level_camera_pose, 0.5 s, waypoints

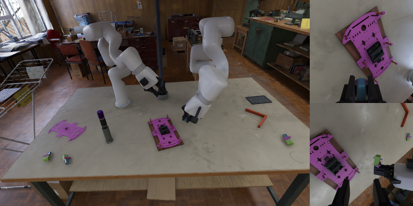R -17 454 800, 58 81 -13, 76 -59 -27, 36. L 133 568 687, -47 86 18, -84 -50 21, 19. Camera 724, -4 55 83, 100 8 0
R496614450558581487576441473036 L533642422453586518416450521019

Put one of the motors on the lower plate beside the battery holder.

R496613450558580487576441473036 L513631433426564520437423514000
